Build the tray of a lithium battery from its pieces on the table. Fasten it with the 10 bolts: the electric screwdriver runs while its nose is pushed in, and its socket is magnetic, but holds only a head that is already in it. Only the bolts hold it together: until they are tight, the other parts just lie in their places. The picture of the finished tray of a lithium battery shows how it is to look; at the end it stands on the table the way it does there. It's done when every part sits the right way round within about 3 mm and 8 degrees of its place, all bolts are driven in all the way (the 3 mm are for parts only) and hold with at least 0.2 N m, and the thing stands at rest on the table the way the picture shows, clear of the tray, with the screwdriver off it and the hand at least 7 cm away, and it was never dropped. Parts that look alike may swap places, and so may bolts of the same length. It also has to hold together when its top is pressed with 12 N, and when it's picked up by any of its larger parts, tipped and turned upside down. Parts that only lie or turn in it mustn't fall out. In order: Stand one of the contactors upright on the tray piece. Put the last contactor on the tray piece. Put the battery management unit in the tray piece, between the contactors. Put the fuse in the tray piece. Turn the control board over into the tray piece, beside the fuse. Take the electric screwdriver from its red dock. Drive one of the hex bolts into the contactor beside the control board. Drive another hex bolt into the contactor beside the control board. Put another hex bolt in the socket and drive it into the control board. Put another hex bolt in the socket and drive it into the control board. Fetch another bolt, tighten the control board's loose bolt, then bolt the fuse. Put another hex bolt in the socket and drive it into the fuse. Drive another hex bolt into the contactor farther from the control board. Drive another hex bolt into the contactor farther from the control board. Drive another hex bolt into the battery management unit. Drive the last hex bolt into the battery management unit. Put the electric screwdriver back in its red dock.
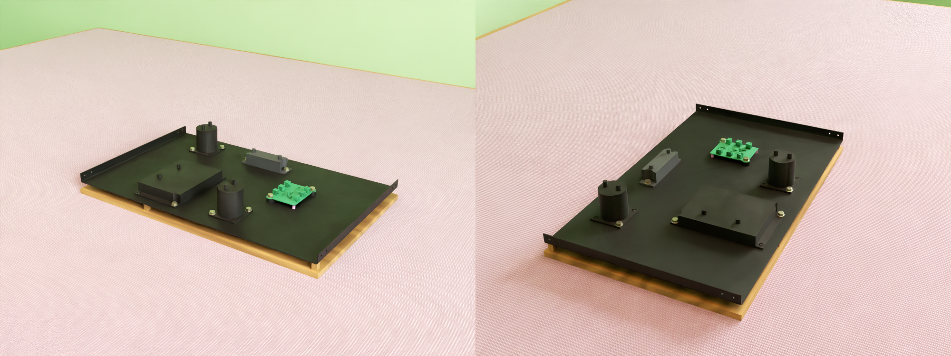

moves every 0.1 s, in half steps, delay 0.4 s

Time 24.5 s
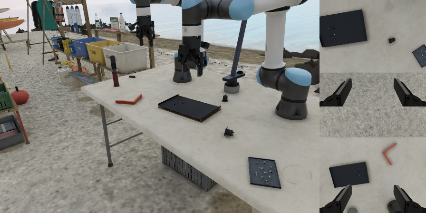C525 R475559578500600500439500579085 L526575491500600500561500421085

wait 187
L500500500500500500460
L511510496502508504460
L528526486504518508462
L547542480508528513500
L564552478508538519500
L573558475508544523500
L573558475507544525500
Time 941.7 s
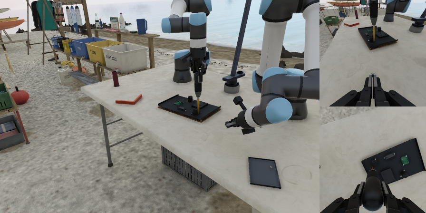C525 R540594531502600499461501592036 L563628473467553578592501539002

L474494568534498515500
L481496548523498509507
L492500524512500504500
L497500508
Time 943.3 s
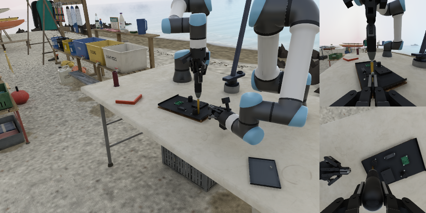C525 R540595531502600499461501592036 L551624506461499592592500539002

hold
hold
hold
hold
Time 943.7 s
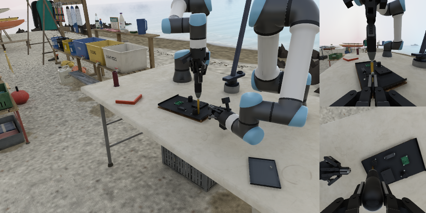C525 R540595531502600499461501592036 L551624506461499592592500539002

hold
hold
hold
hold
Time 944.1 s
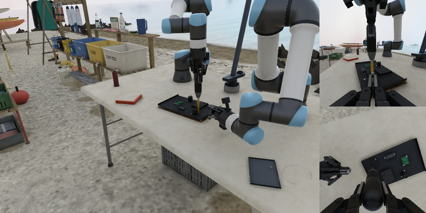C525 R540595531501600499461501592036 L551624506461499592592500539002

hold
hold
hold
hold
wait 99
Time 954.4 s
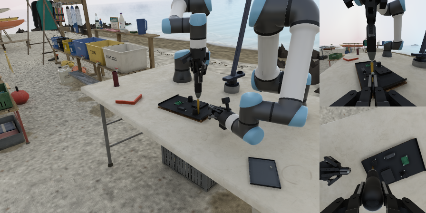C525 R540595531501600499461501592036 L551624506461499592592500539002

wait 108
R499500502
R499494502
R500484500
R501472498
R504450495
R506436489
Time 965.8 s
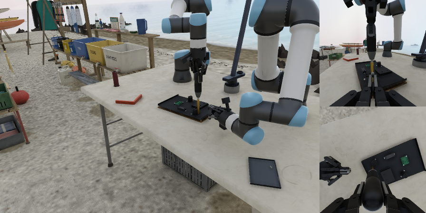C525 R540595531501600499461501592036 L552624506461499592592500539002

R508428469
R512428447
R517432430
R520438423
